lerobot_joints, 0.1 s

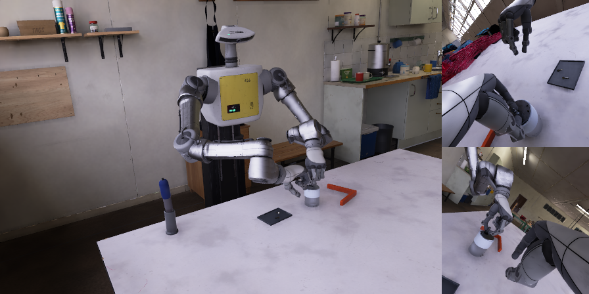R joints 52 35 -36 68 115 -73 -72, 694 -94 895, -4 46 -89, -7 88 46, 9, tips 16 33 134, 16 68 135, 7 47 80, -11 43 71. L joints 30 25 -44 115 20 -80 40, 590 50 847, 0 -7 -100, -92 39 -3, 2, tips 17 -37 123, 19 -63 124, 7 -48 68, -11 -46 60. Torso joints 727. Base. Camera 1585 -843 1427, -86 42 -29, 46 89 -7
{"right_j1.pos": 52.1, "right_j2.pos": 34.6, "right_j3.pos": -35.5, "right_j4.pos": 68.2, "right_j5.pos": 115.2, "right_j6.pos": -72.5, "right_j7.pos": -71.7, "right_grip.pos": 9, "right_thumb_x.pos": 15.6, "right_thumb_y.pos": 32.6, "right_thumb_z.pos": 134.5, "right_index_x.pos": 16.4, "right_index_y.pos": 68.3, "right_index_z.pos": 135.3, "right_middle_x.pos": 7.2, "right_middle_y.pos": 47.4, "right_middle_z.pos": 79.5, "right_ring_x.pos": -11.0, "right_ring_y.pos": 43.3, "right_ring_z.pos": 71.0, "left_j1.pos": 29.7, "left_j2.pos": 25.2, "left_j3.pos": -44.4, "left_j4.pos": 115.4, "left_j5.pos": 20.0, "left_j6.pos": -80.4, "left_j7.pos": 40.4, "left_grip.pos": 2, "left_thumb_x.pos": 17.5, "left_thumb_y.pos": -37.4, "left_thumb_z.pos": 122.7, "left_index_x.pos": 18.7, "left_index_y.pos": -62.9, "left_index_z.pos": 123.6, "left_middle_x.pos": 7.4, "left_middle_y.pos": -48.2, "left_middle_z.pos": 67.9, "left_ring_x.pos": -10.8, "left_ring_y.pos": -46.3, "left_ring_z.pos": 60.4, "t1.pos": 727.4, "forward.pos": 0.0, "left.pos": 0.0, "turn_left.pos": 0.0}

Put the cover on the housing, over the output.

{"right_j1.pos": 52.1, "right_j2.pos": 34.6, "right_j3.pos": -35.5, "right_j4.pos": 68.2, "right_j5.pos": 115.2, "right_j6.pos": -72.5, "right_j7.pos": -71.7, "right_grip.pos": 9, "right_thumb_x.pos": 15.8, "right_thumb_y.pos": 32.6, "right_thumb_z.pos": 134.5, "right_index_x.pos": 16.2, "right_index_y.pos": 67.9, "right_index_z.pos": 135.3, "right_middle_x.pos": 7.1, "right_middle_y.pos": 47.5, "right_middle_z.pos": 79.7, "right_ring_x.pos": -11.0, "right_ring_y.pos": 44.0, "right_ring_z.pos": 70.5, "left_j1.pos": 29.6, "left_j2.pos": 25.2, "left_j3.pos": -44.4, "left_j4.pos": 115.4, "left_j5.pos": 20.0, "left_j6.pos": -80.3, "left_j7.pos": 40.3, "left_grip.pos": 0, "left_thumb_x.pos": 17.5, "left_thumb_y.pos": -46.4, "left_thumb_z.pos": 119.6, "left_index_x.pos": 20.2, "left_index_y.pos": -54.5, "left_index_z.pos": 119.4, "left_middle_x.pos": 7.4, "left_middle_y.pos": -48.2, "left_middle_z.pos": 67.8, "left_ring_x.pos": -10.8, "left_ring_y.pos": -46.4, "left_ring_z.pos": 60.6, "t1.pos": 727.5, "forward.pos": 0.0, "left.pos": 0.2, "turn_left.pos": 0.0}
